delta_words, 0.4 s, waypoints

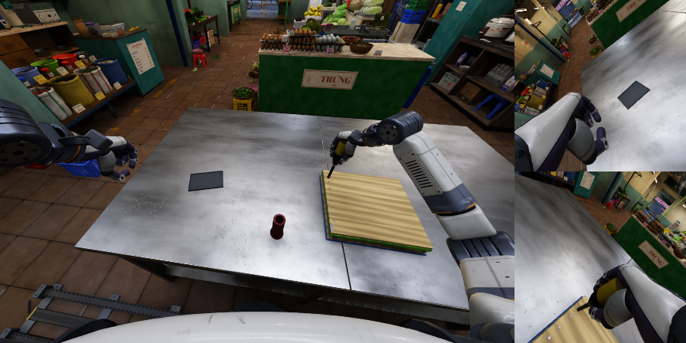R 299 435 467, -7 100 1, -26 -3 97, 27, tips 16 24 124, 25 65 125, 6 67 125, -10 43 56, -22 42 51. L -331 334 300, 0 100 0, 0 0 -100, 3, tips 17 -34 106, 18 -60 107, 7 -44 75, -10 -40 66, -22 -40 59. Base. Head 0 48. Camera 601, 0 74 67, 100 0 0

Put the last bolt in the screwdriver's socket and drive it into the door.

R down 7 away 1 tipaway 0 close 15t503529490i498490497m499486494r500500500l501499501 L away 1 tipaway 0 close 1t500500500i500500500m500500500r500500500l500500500 B500500500
